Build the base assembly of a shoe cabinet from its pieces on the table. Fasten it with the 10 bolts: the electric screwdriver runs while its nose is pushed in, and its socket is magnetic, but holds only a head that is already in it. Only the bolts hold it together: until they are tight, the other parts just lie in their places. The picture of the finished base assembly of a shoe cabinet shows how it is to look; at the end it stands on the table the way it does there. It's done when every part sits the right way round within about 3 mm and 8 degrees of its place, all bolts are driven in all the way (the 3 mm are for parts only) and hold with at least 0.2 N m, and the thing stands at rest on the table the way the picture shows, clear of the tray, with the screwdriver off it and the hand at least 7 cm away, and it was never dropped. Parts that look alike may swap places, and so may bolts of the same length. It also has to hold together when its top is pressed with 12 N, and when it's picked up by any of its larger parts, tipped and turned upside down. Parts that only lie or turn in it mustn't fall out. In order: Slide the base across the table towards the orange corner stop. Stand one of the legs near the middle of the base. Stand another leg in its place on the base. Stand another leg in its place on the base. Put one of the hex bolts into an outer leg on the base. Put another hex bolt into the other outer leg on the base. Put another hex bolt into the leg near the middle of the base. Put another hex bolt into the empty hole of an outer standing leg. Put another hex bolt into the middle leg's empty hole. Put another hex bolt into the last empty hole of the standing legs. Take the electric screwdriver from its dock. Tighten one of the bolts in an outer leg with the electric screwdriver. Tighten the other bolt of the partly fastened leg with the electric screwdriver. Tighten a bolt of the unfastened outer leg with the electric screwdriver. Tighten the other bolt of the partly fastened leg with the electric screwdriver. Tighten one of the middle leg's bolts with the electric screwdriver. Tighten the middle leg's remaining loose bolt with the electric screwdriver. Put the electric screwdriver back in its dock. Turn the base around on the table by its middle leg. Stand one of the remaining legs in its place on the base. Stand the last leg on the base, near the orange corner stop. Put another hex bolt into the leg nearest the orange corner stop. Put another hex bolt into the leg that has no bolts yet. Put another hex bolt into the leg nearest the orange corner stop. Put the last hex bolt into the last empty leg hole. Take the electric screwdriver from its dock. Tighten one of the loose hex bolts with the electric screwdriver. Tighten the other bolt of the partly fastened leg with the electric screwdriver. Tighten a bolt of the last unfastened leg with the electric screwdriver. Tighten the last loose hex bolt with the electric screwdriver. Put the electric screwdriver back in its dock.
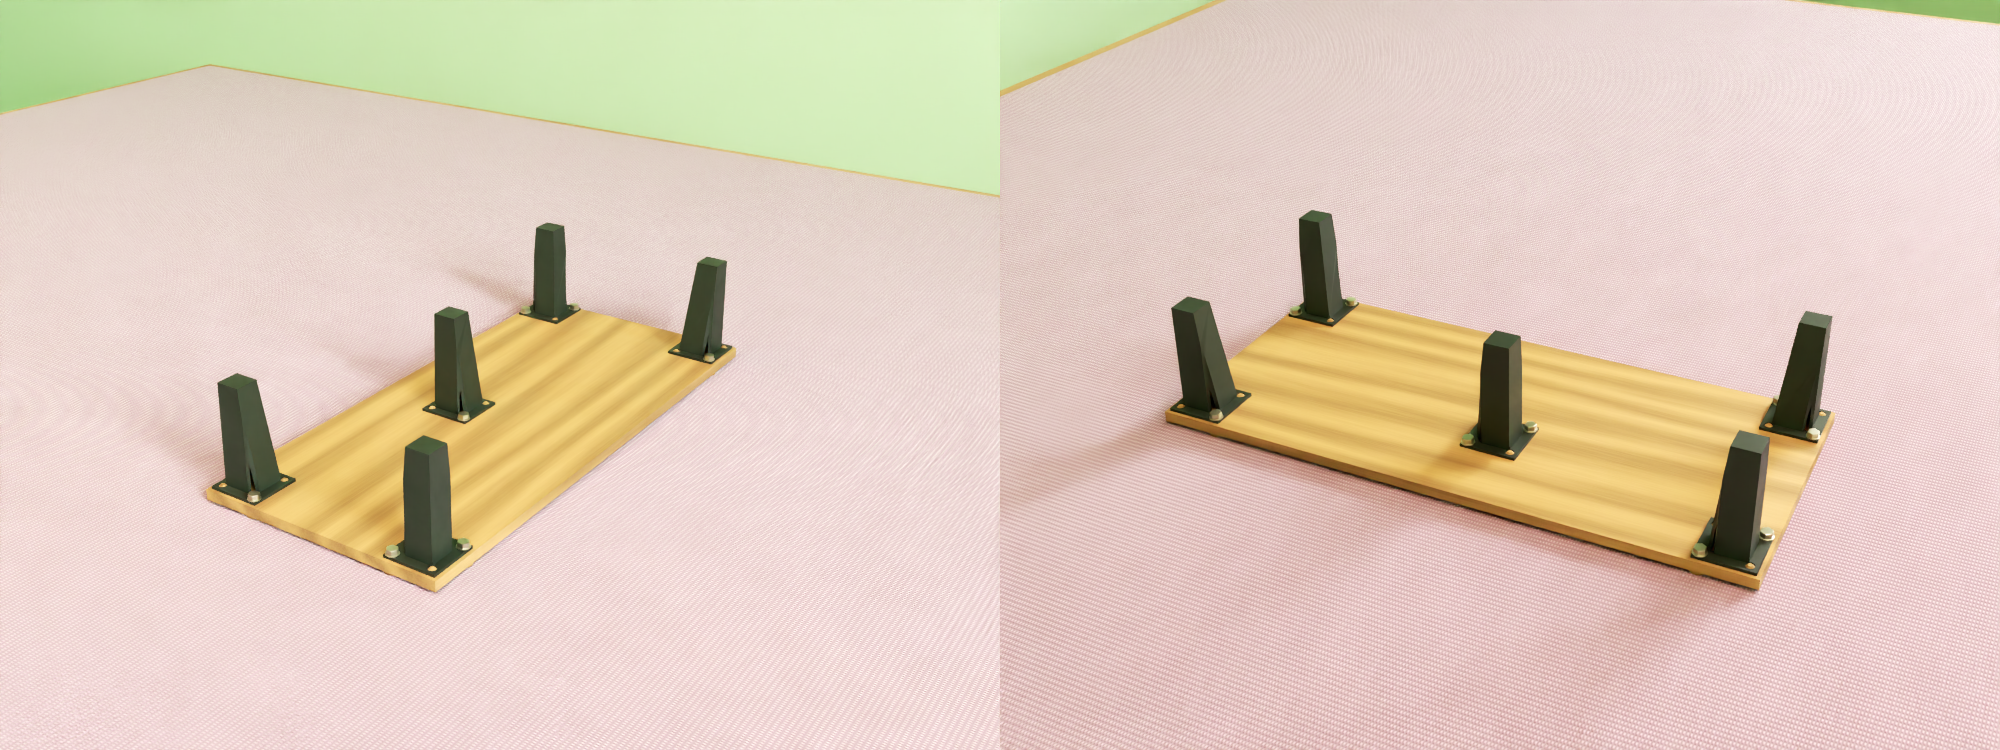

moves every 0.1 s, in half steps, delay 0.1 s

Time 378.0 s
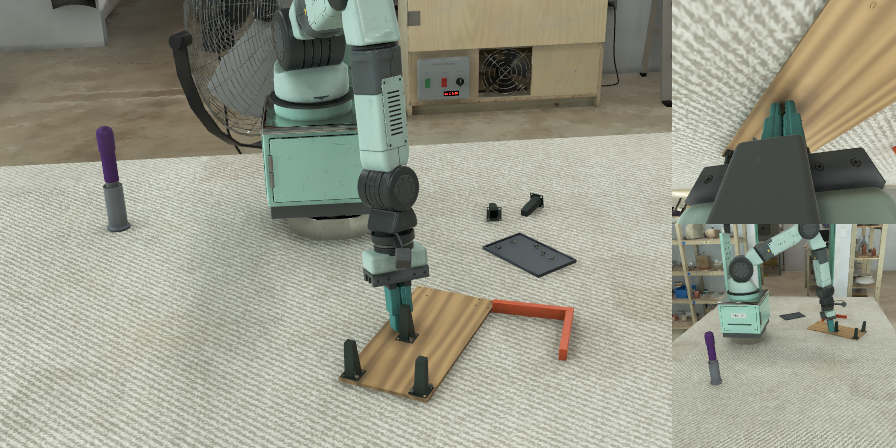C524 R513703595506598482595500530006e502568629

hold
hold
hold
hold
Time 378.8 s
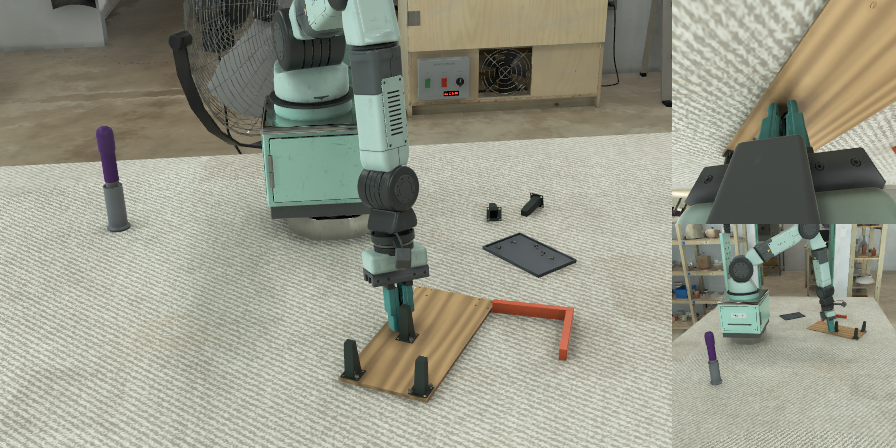C524 R513703595506598482595500530011e502568629

hold
hold
hold
hold
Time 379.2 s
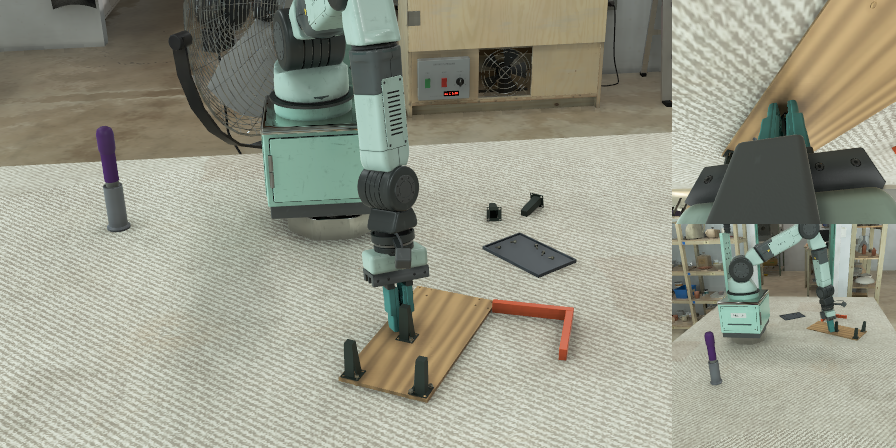C524 R513703595506598482595500530011e502568629

hold
hold
hold
hold
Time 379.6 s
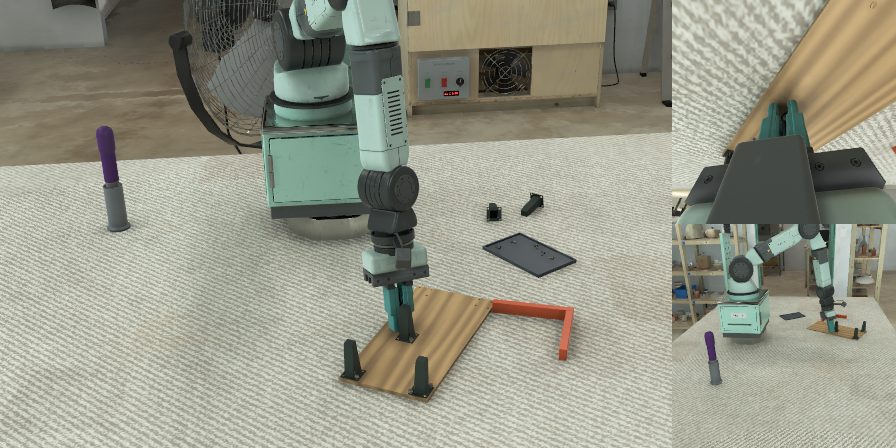C524 R513703595506598482595500530011e502568629

hold
hold
hold
hold
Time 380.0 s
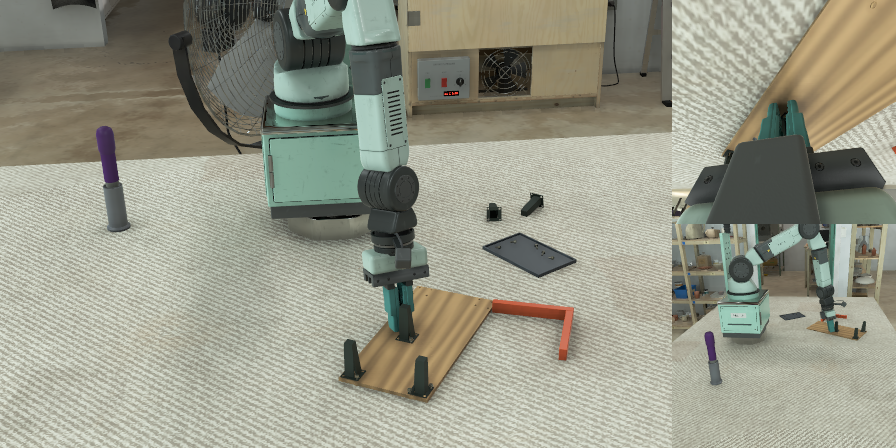C524 R513703595506598482595500530011e502568629

hold
hold
hold
hold
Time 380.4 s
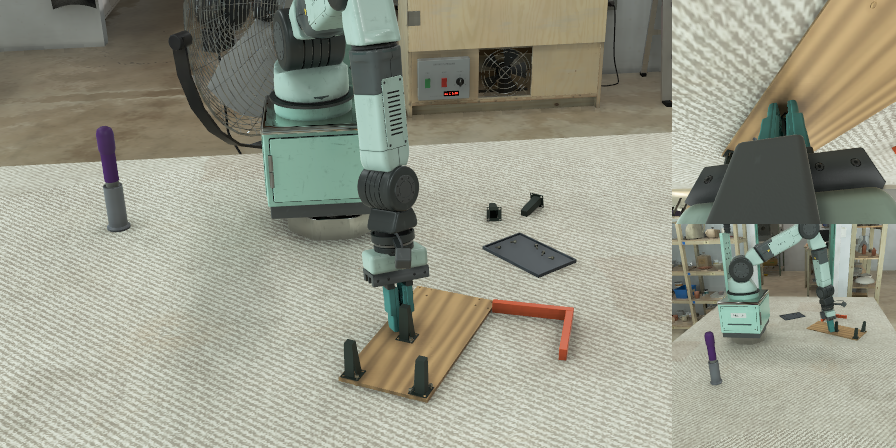C524 R513703595506598482595500530011e502568629

hold
hold
hold
hold
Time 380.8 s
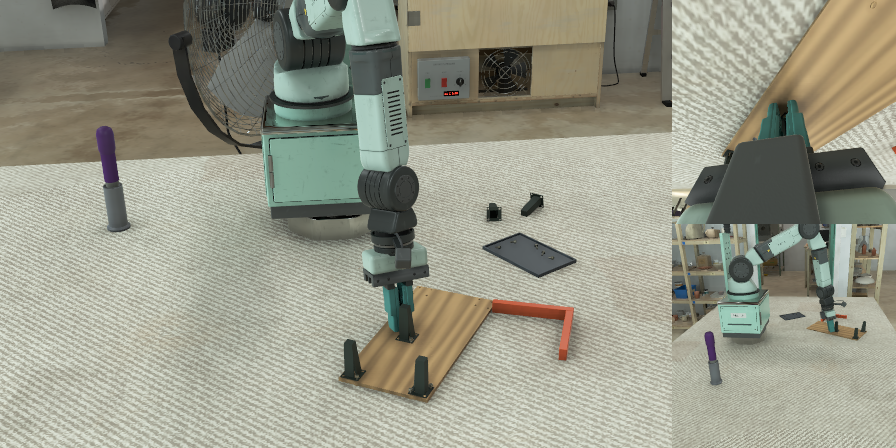C524 R513703595506598482595500530011e502568629

hold
hold
hold
hold
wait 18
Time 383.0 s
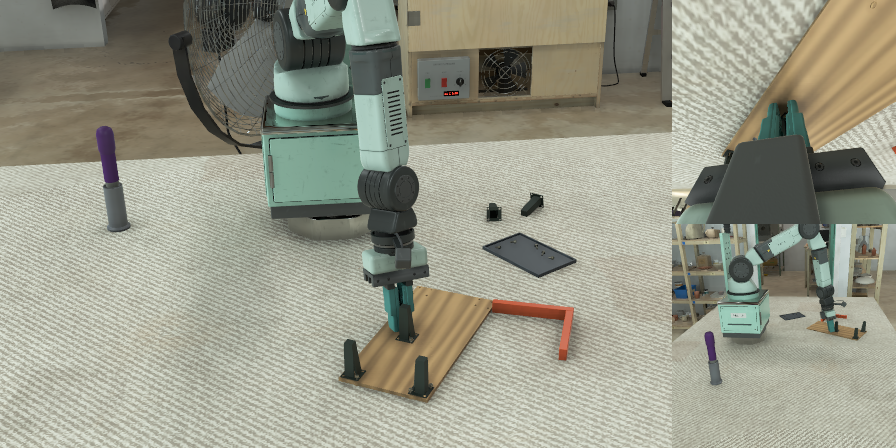C524 R513703595506598482595500530011e502568629

hold
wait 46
R500496502
R499486506
R499470514
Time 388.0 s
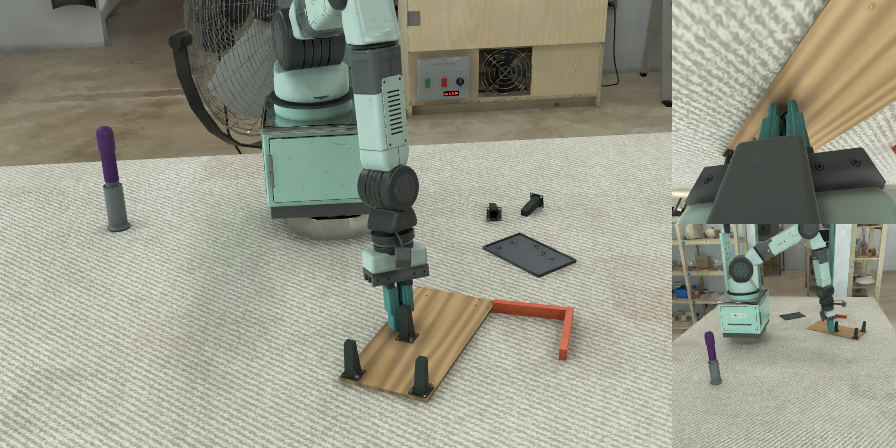C524 R513703595506598482595500530011e502568629

R501452525502498500500
R517452538503492505500
R547468552509482508500
R571488564512476512500
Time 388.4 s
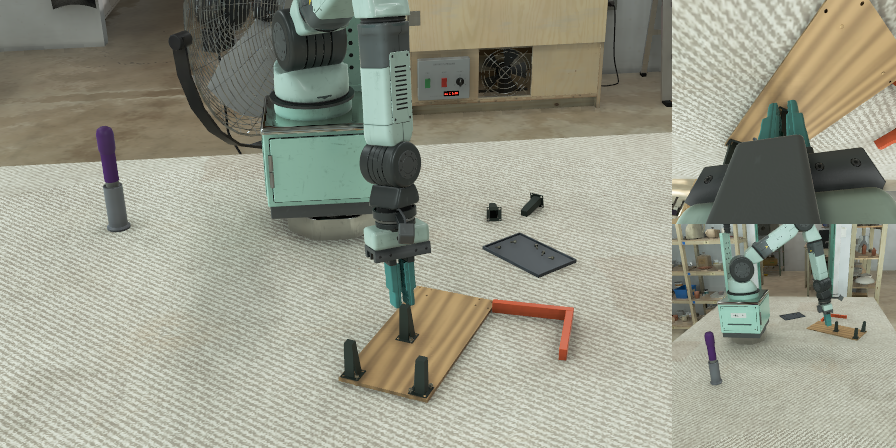C524 R515694601505598483594501534011e506560636

R584498571514472515500
R586502575515470515500
R586504583515470515500
R579502586515470515500
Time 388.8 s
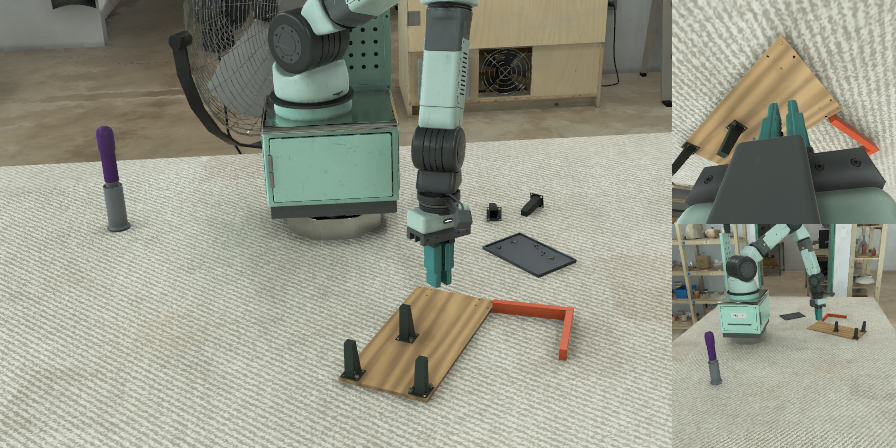C524 R532694615498600493585505552011e534561653

R579502588515470515500
R577500590515468515500
R572498591515470515500
R570498595515470515500
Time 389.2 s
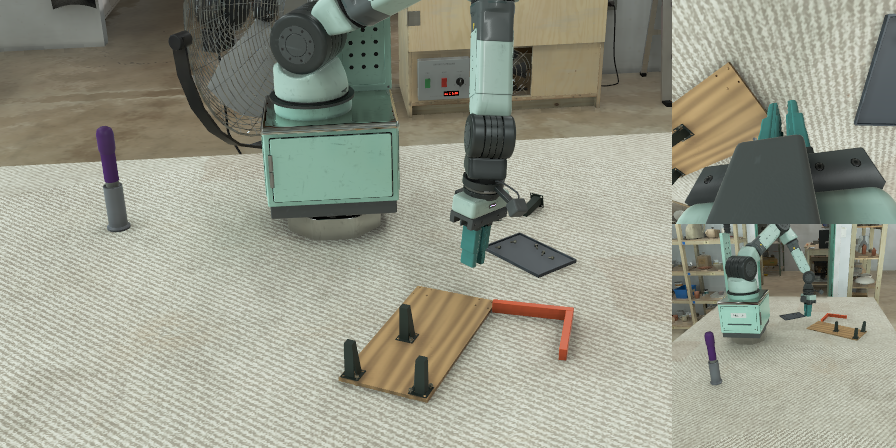C524 R548694634488599503571507570011e551566673

R565500598515470515500
R562502601515468515500
R556500600516468513500
R549500599516470513500
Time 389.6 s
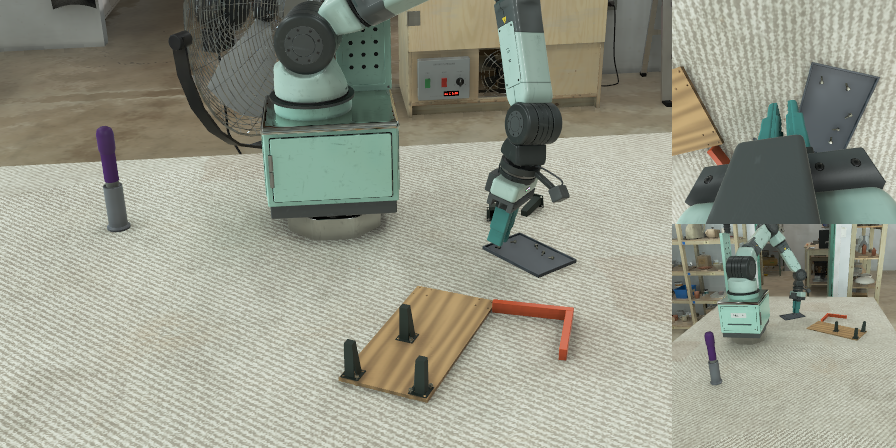C524 R561694654476597509553505585011e559569690

R540504589516472513500
R532512569512478510500
R520526544507486507500
R508532522504494503500
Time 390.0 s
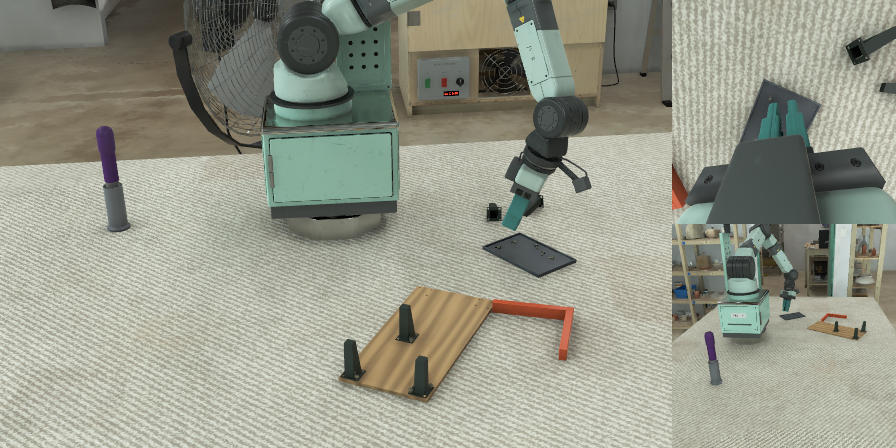C524 R569695670466593513537500593011e562573702

R501526506
R498516500
hold
hold
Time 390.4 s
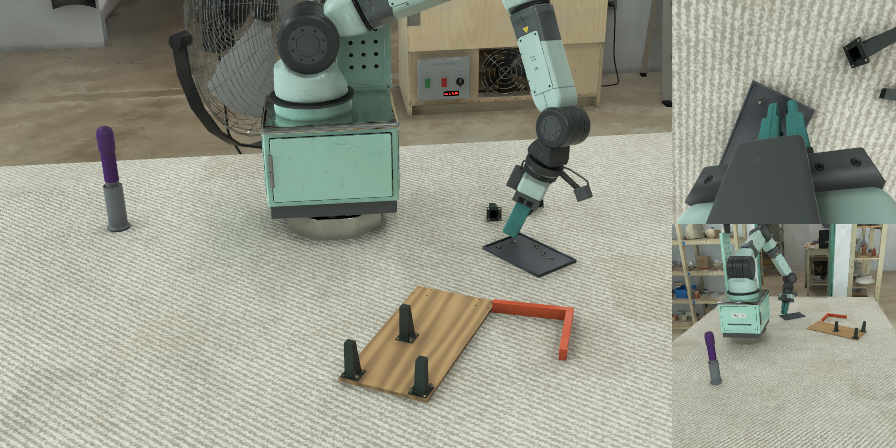C524 R570700672466593514536500593011e564578702

hold
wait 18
R500500500502500502500
R500500500504500511500
R500500500508500522500
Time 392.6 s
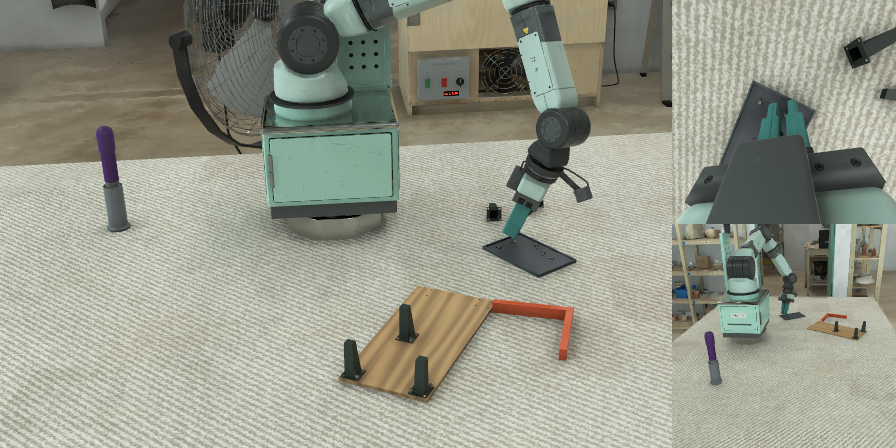C524 R569700672464592514536499593011e564578702

R500500500511500529500
R500500500511502529500
R500502500511502530500
R500502498511502529500
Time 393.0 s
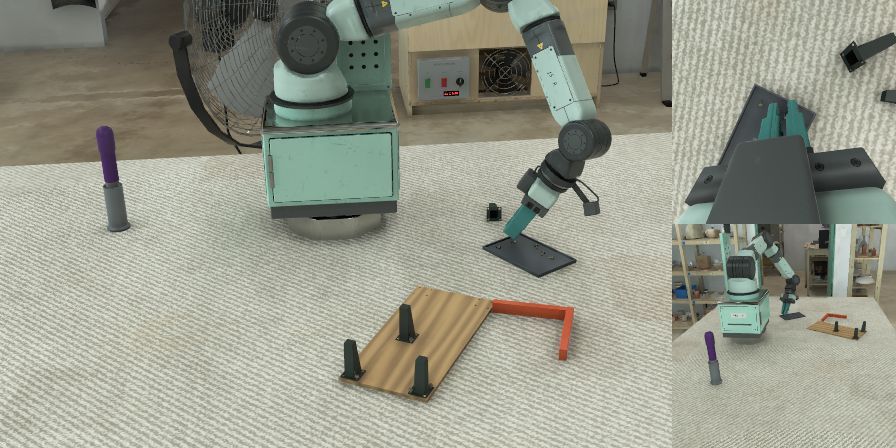C524 R570700672448583521536499593011e567587700

R498502498513500531500
R500502500513500529500
R500504500511502529500
R502504498511502529500
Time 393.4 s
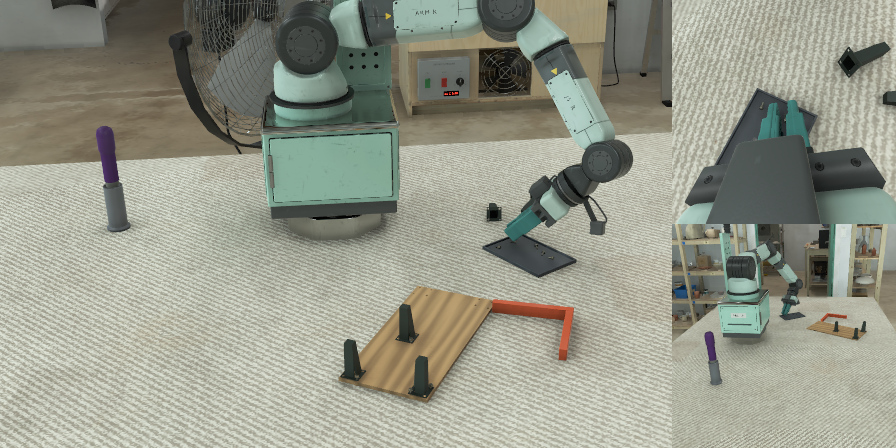C524 R570700672432568527537499593011e569600696

R500506500506500520500
R500508500
R500510502
R502510500
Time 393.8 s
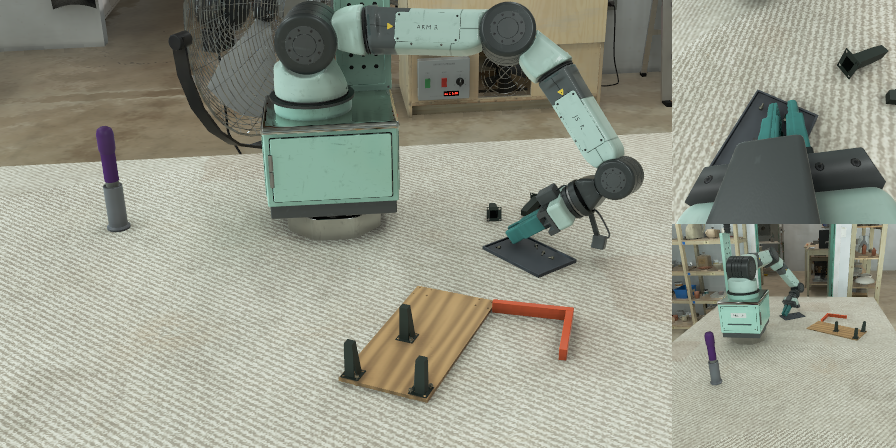C524 R570701672425559530537499593011e569610692

R502506500
R500500500
hold
hold
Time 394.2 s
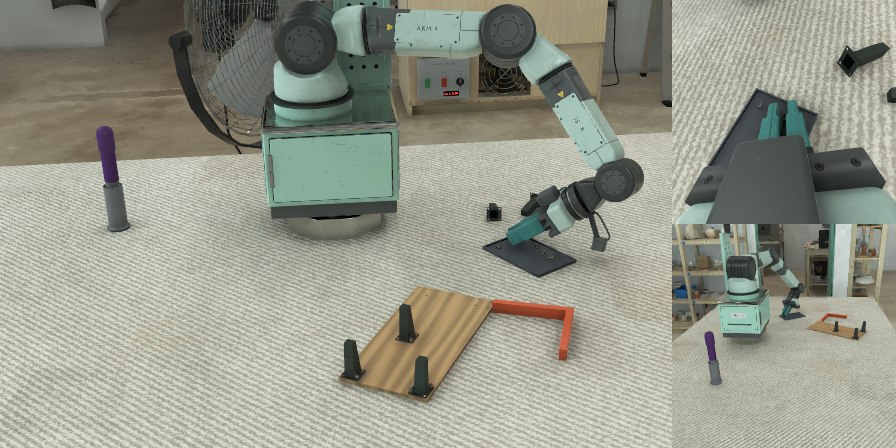C524 R570702672425559530537499593011e569611692

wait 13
R500500498
R501500496502500500497
hold
hold
